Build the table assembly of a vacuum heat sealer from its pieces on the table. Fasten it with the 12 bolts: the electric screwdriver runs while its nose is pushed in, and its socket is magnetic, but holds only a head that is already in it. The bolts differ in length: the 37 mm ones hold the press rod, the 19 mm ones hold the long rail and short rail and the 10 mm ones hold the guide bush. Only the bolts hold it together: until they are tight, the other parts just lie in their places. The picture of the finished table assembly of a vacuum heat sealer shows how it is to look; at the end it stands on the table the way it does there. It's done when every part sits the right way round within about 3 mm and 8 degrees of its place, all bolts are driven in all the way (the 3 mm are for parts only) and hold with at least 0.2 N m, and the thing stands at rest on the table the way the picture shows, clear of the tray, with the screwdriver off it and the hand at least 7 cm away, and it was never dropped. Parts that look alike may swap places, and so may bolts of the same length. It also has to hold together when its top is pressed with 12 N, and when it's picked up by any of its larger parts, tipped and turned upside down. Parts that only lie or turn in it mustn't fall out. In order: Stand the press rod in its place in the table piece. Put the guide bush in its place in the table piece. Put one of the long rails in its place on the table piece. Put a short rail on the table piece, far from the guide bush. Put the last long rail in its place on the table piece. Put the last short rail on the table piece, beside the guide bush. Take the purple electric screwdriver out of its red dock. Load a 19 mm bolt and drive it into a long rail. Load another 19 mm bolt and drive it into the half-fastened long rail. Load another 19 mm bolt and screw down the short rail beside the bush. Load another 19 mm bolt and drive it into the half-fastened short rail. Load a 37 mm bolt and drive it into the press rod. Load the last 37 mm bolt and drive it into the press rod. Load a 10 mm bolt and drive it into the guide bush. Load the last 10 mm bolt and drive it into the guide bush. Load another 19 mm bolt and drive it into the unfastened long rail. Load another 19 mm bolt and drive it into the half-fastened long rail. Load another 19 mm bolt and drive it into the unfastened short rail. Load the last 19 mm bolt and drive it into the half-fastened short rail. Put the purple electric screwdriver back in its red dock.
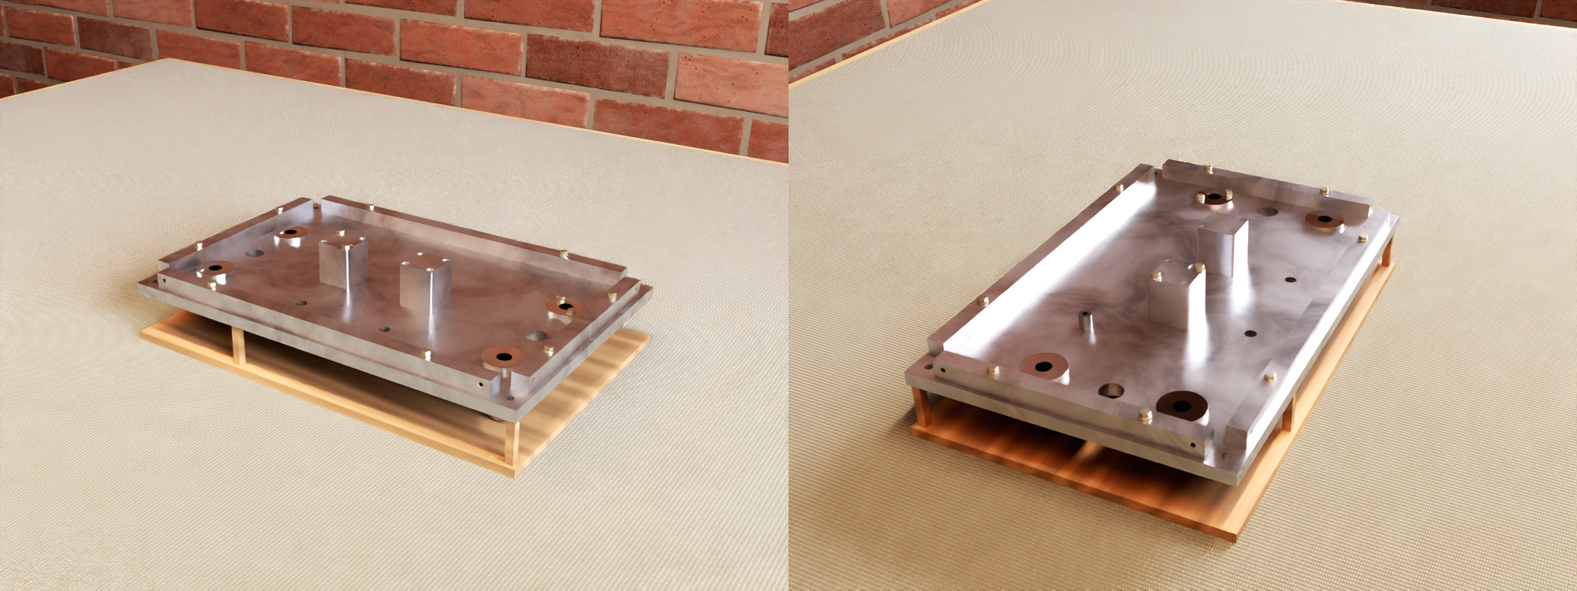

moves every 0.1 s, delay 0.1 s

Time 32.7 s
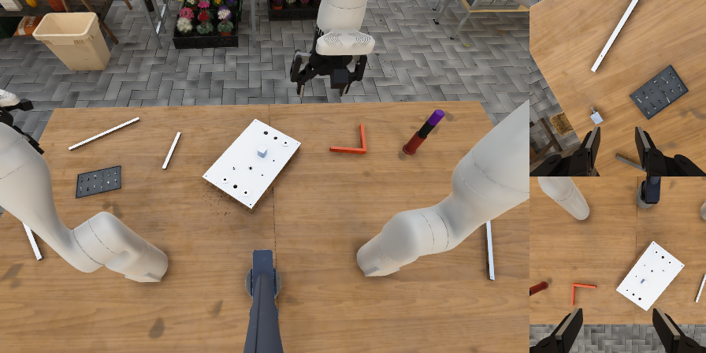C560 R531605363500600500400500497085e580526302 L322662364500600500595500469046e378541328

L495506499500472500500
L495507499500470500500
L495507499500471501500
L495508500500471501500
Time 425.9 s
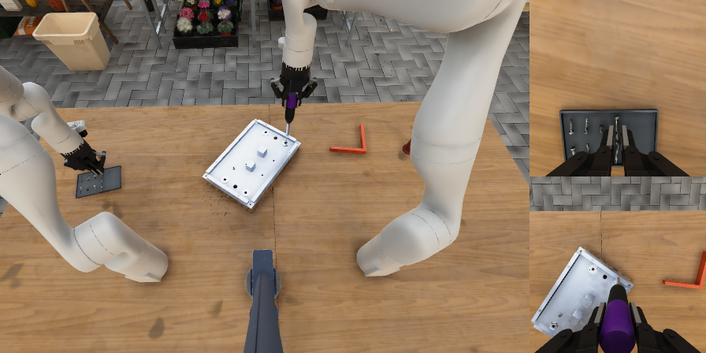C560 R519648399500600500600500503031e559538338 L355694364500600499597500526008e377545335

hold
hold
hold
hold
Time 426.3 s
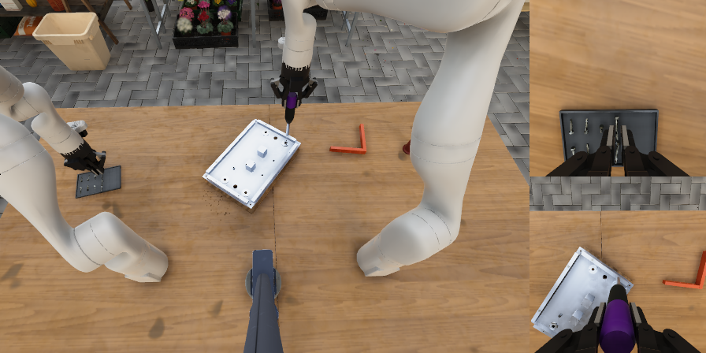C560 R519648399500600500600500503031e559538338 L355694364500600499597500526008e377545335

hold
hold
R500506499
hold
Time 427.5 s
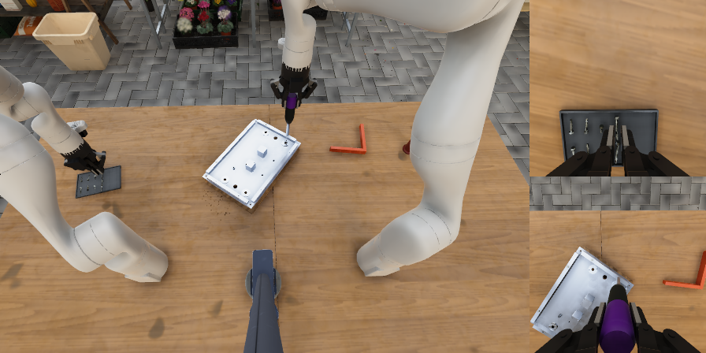C560 R519648399499600500600501503031e559538338 L355694364500600499597500526008e377545335

hold
R500506499
R500507499
hold
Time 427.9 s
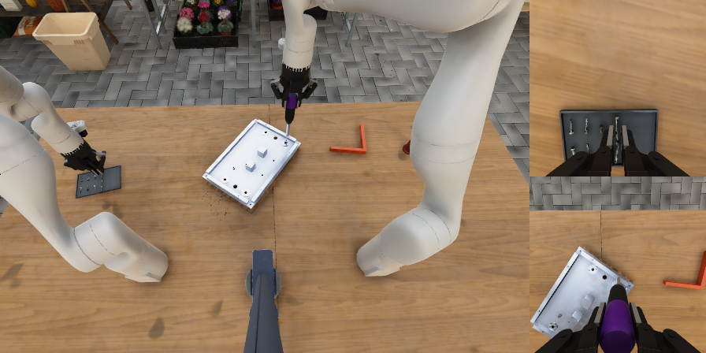C560 R519649399499600500600501503031e559538338 L355694364500600499597500526008e377545335

hold
hold
hold
R500507500
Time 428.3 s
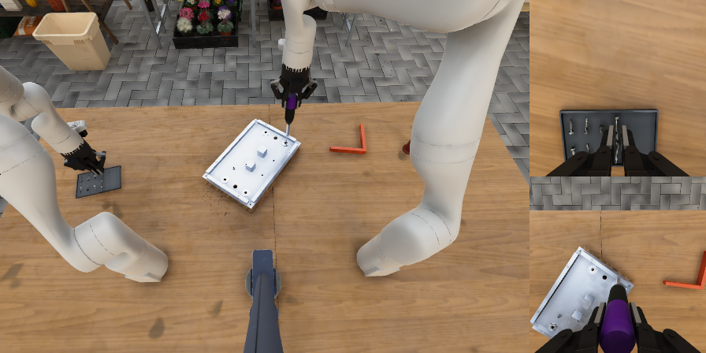C560 R519649399499600500600501503031e559538338 L355694364500600499597500526008e377545335

hold
hold
hold
hold
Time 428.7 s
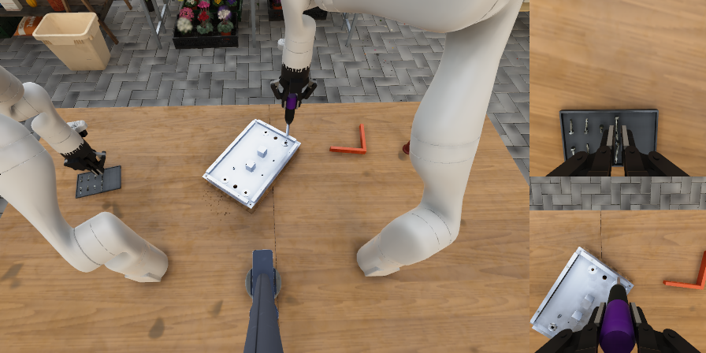C560 R519649399500600500600500503031e559538338 L355694364500600499597500526008e377545335

hold
hold
hold
L499503500
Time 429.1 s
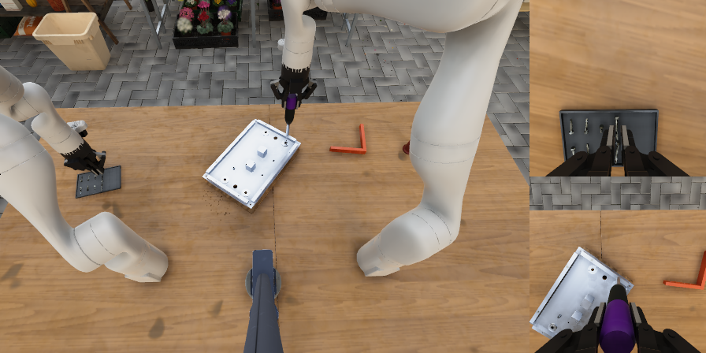C560 R519649399500600500600500503031e559539338 L355694364500600499597500526008e377545335

L499505500
L499508499500501500500
L500508499501501500500
L500508499
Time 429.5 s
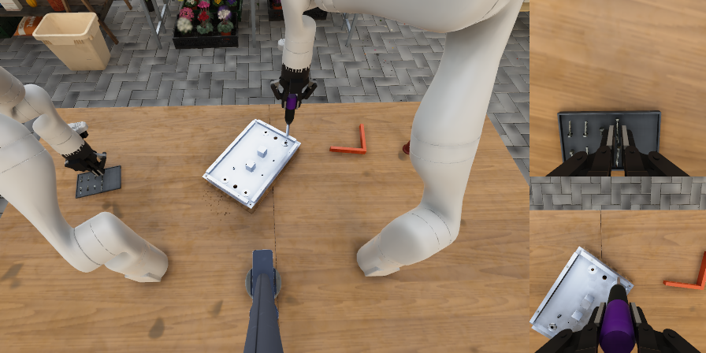C560 R519649399500600500600500503031e559538338 L354696364500600500597500525008e376547336

L500506500
L500504500
hold
L500502500500500500495
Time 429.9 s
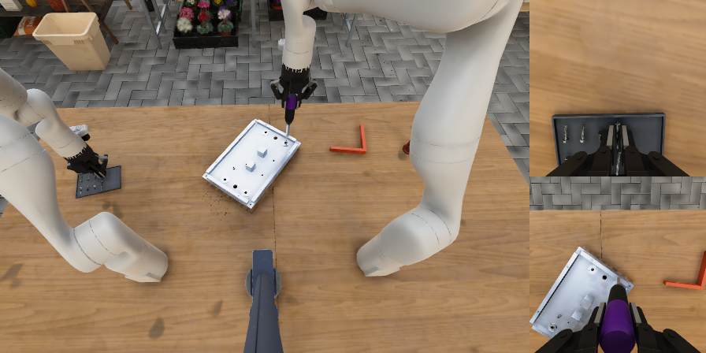C560 R519649399500600500600500503031e559538338 L354698364500600500597500525008e375547337

hold
hold
L500499500
hold
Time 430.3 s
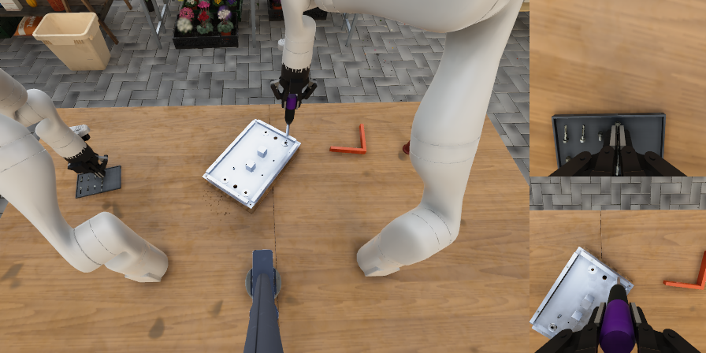C560 R519649399500600500600500503031e559538338 L354698364500600500597500525002e375547337

L500502500
hold
hold
hold
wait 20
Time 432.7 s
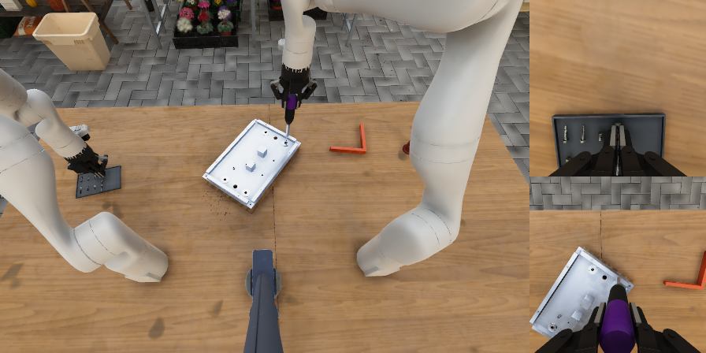C560 R519649399500600500600500503031e559538338 L354698364500600500597500525002e375547337

hold
hold
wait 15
L500500500
R500504499 L500496500
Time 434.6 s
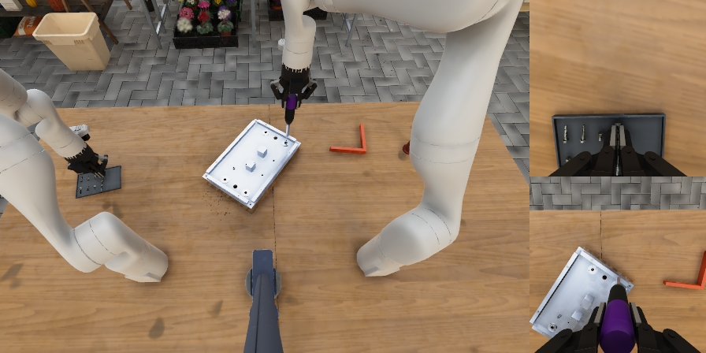C560 R519649399500600500600500503031e559538338 L354698364500600500597500525002e375547337

R500501499 L502489501
R501495499 L505480502500502498500
R500488499 L512477502500506495500
R496479498 L522479504500511491500
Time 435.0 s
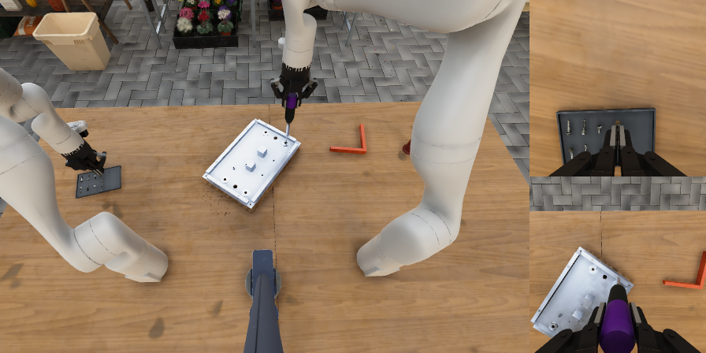C560 R519647399499600501600501503031e560538337 L357691365503600500598497521002e377544332

R490469496 L533483506500516487500
R480470493 L544487508502520483500
R471472490 L551490509504523481500
R461476486 L554493510505524479500
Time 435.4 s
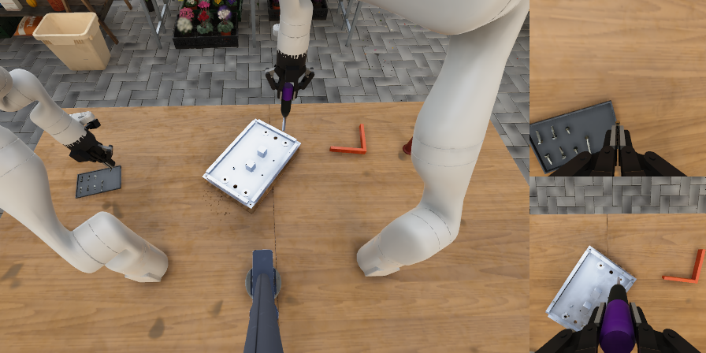C560 R512635396499600500600501503031e558537334 L374685368524597499597476494002e372544326

R456479484 L554492510507523478500
R453481484 L554492509509522478500
R455481484 L554491509510522478500
R461484485 L554492508512521478500
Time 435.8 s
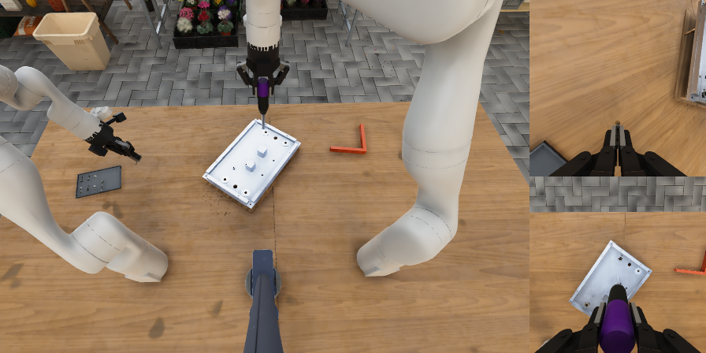C560 R493627389500600500600500503031e549539334 L396682372551586497578453459002e360551327

R470487488 L554492509514520478500
R481492493 L554492510515519477500
R490496497 L554491512516518477500
R496498499 L554492511517516478500
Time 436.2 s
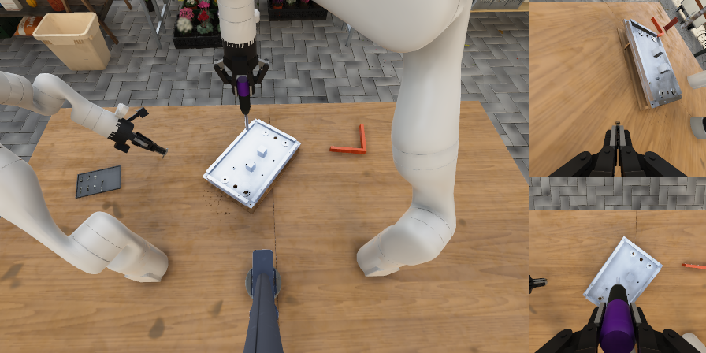C560 R484623386500600500600500503031e544541334 L419678376574567496546445430002e346565330

L555492510519514478500
R500499500 L554492510520513478500
L553492510521511478500
L553491510521510477500
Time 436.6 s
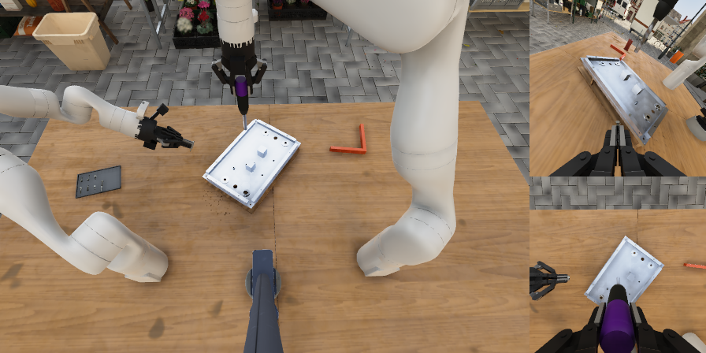C560 R484623385499600500600501503031e544541334 L441675381590544495515459410002e333589337

L553490510521508478500
L552490509522506479500
L550491507521504480500
L548493505516502484500
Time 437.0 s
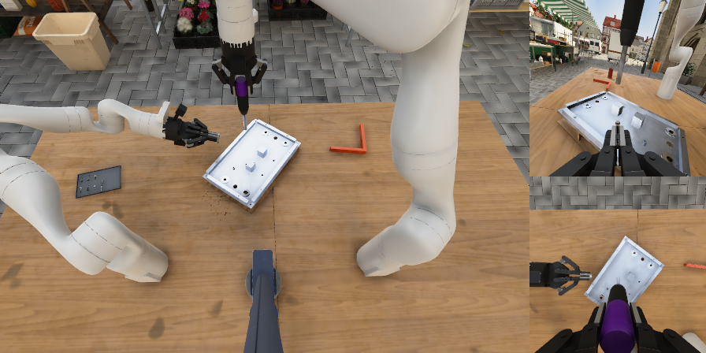C560 R484623385499600500600501503031e544541334 L463671385598517494496488401002e329622346

L544493503512501489500
L536495500507500493500
L528498498
L519500498
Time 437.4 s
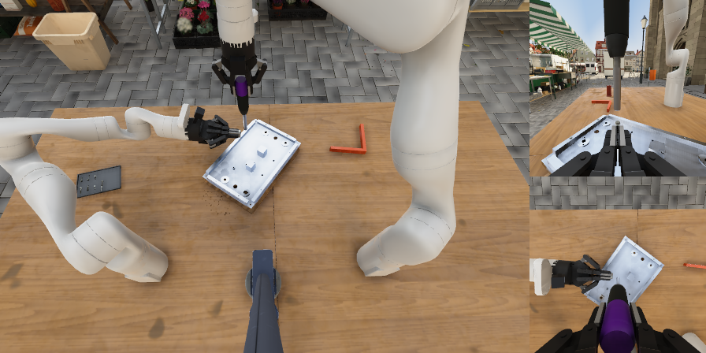C560 R484623385499600500600501503031e544541334 L478669386600506494494500400002e334638354

L511500499500500500500
L504501500
hold
L500500500
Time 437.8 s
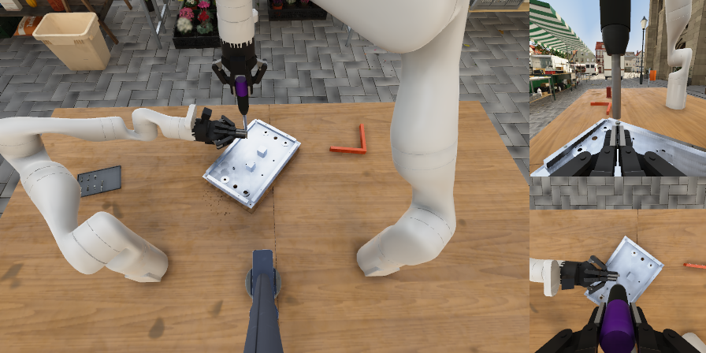C560 R484623385499600500600501503031e544541334 L481669385600506494494500400002e336639355

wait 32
L500499500
L499496501
L498493501
L498493501
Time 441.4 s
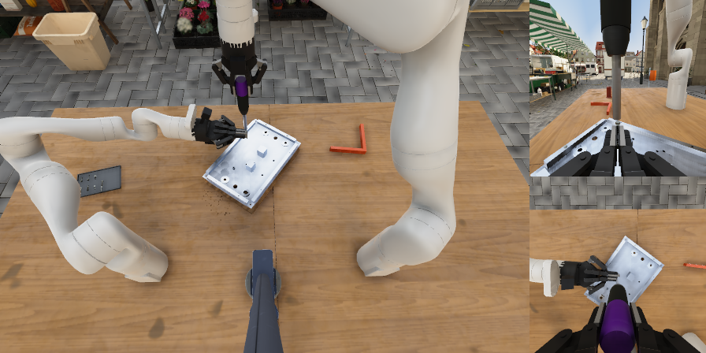C560 R484623385499600500600501503031e544541334 L481668385600506494494500400002e335637355

L500494500
L501493500
L501492500
L500491500
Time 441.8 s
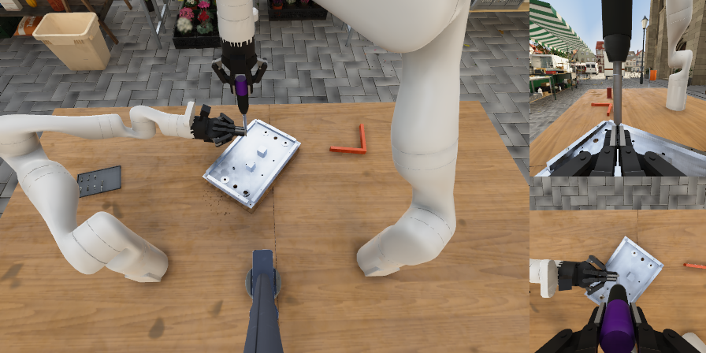C560 R484622385499600501600501503031e544541333 L481666386600507494494500400002e335635355

L500493500
L500498500
L500503500
L500503500
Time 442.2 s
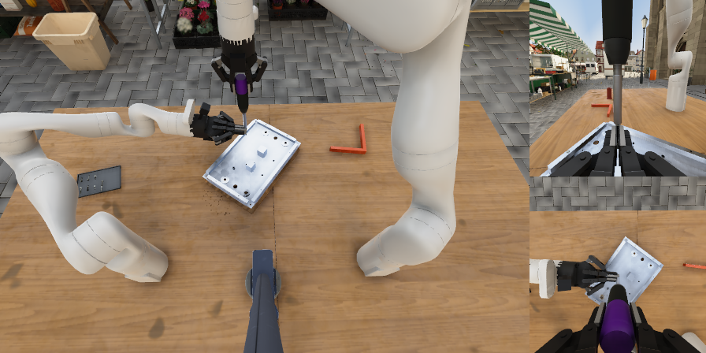C560 R484622385499600501600501503031e544541333 L481664386600507494494500400002e335635355

L500501500
hold
hold
hold
hold
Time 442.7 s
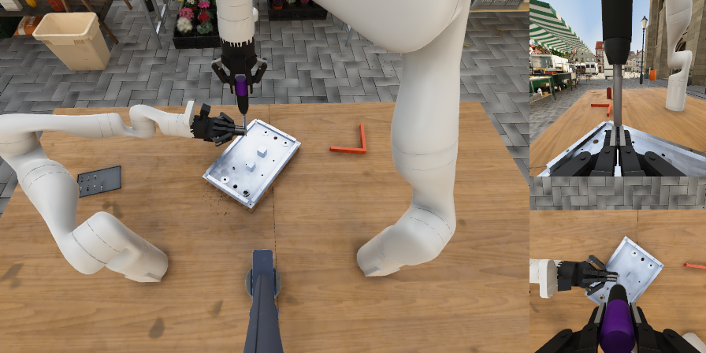C560 R484622385499600501600501503031e544541333 L481665386600506494494500400002e335636355

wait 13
L500499500500500499509
hold
hold
hold
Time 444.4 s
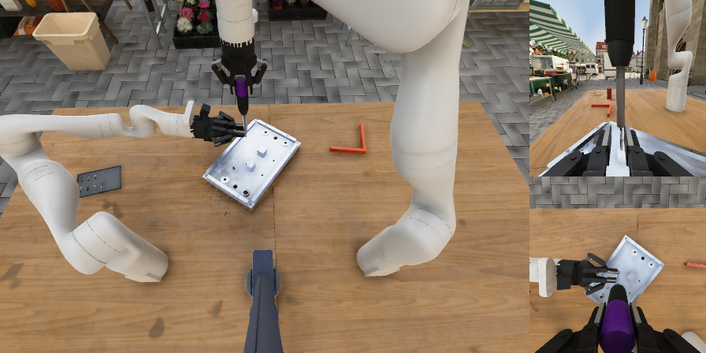C560 R484623385499600500600501503031e544541334 L481665386600506494494500400015e335636355

L499501500
L498502500
L495501501
L488500501
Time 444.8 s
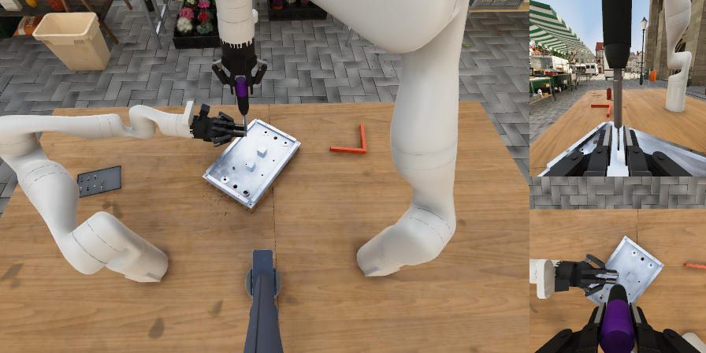C560 R484623385499600500600501503031e544541334 L480665386600505494494500400015e335636354

L479500501499500502500e490485489
R500499498 L467502498496500504500
R500500495 L458504496492499508494
R500501486 L452508492487498513500
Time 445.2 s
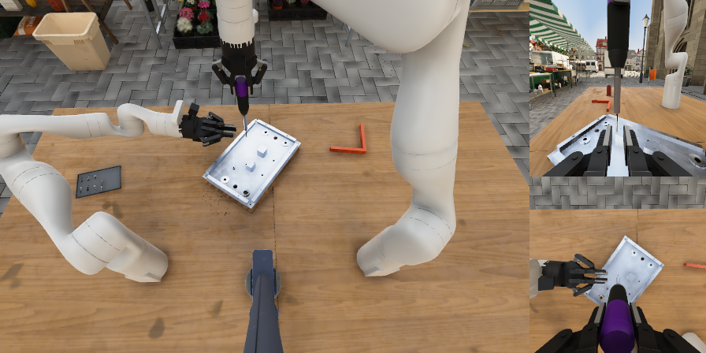C560 R484623385499600500600501503031e544541333 L467666385599511495496494400015e329626347

R500502476 L450509488482497517500e495426475
R499505467 L448510487479495520500
R499509463 L448509486478493521500
R499513467 L448510485478491522500
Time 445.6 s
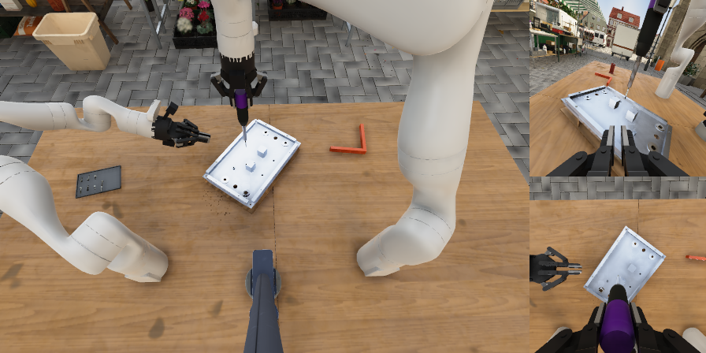C560 R484626372499600500600501503031e547537326 L445670380593535495508466406008e329595335

R499514476 L448511485478489523500
R500514488 L449511485479488523500
R499512495 L449511486480486522500
R500507499 L449511486481485522500
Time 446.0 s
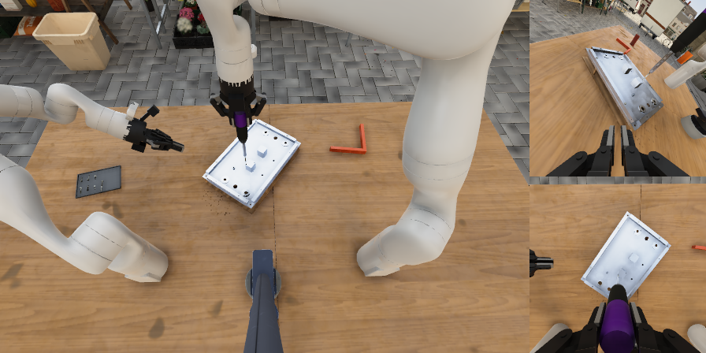C560 R483632366499600500600501503031e548535323 L424674373579562497539447425008e341568326

R500504500 L449510486482484522500
L449508485484482523500
L448508485486480523500
L448509485487480522500
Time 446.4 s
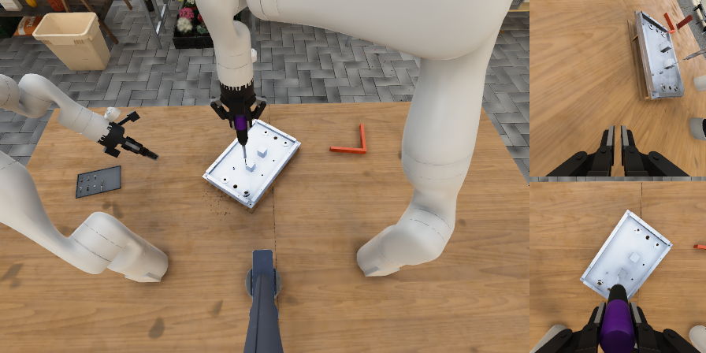C560 R483633365499600500600501503031e548536323 L402678367557582498572449452008e357550321

L447510485488479522500
L448509484490478522500
L448509484492477523500
L447510485494476523500
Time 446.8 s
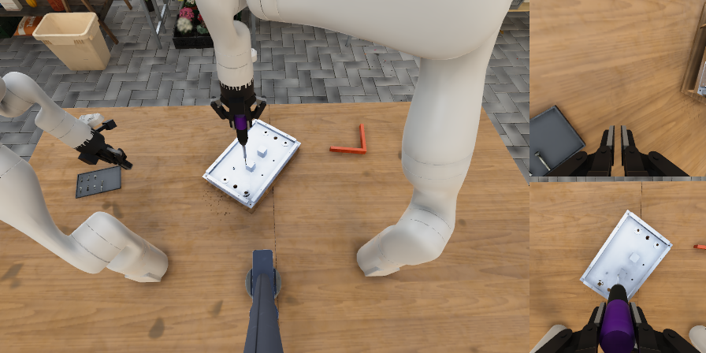C560 R483633366499600500600501503031e548536323 L380682360530595499594470486008e371541319

L448510486496476521500
L454513488498479519500
L464516491499484516500
L477518493499490511500
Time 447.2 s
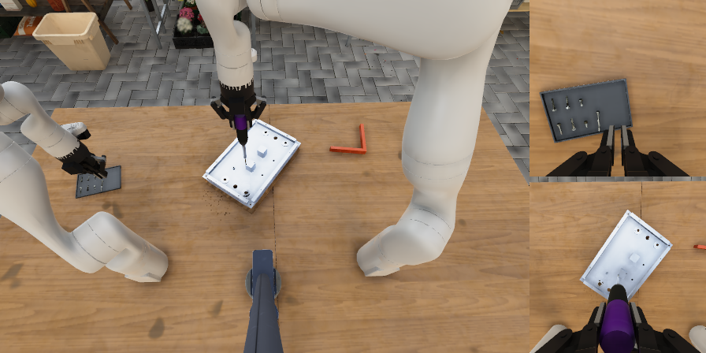C560 R483633366499600500600501503031e548536323 L361688355506600500598494517008e378539323

L486517496500494506500
L495514499500497503500
L499510500
hold
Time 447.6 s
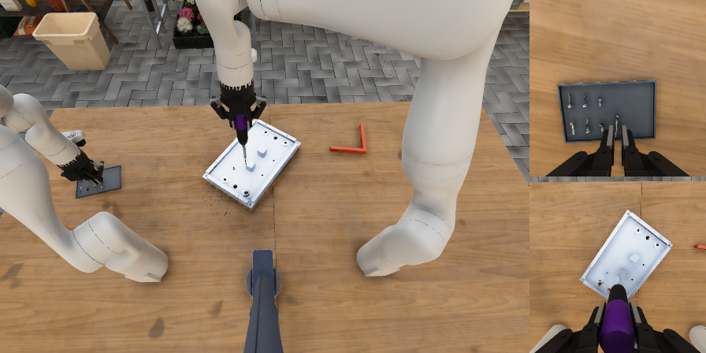C560 R483633366499600500600501503031e548536323 L358693354500600500597500523008e376542327

hold
hold
hold
hold
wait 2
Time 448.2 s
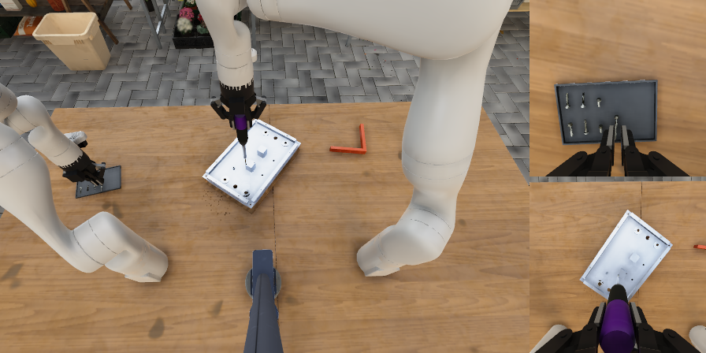C560 R483633366499600500600501503031e548536323 L358694354500600500597500523008e376542328

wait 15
R500500500
R500501500
R500502500
R500503500
R500503500
R501502500
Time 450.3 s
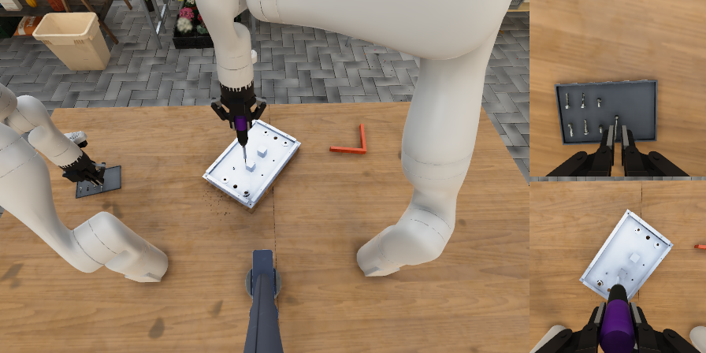C560 R483634366499600500600501503031e548536323 L358694354500600500597500523008e376542328

R500499500
hold
hold
hold
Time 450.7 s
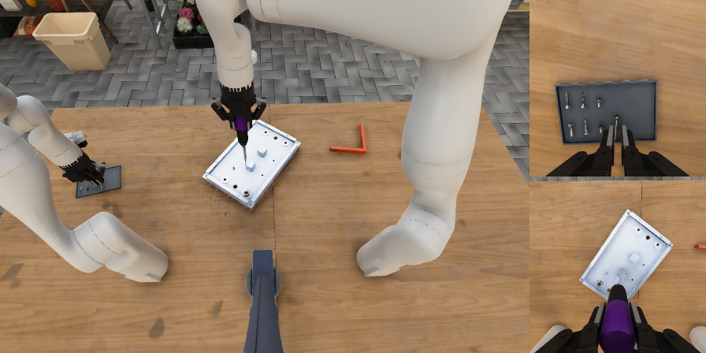C560 R483634366499600500600501503031e548536323 L358694354500600500597500523008e376542328

hold
hold
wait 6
R501499500
R501498500
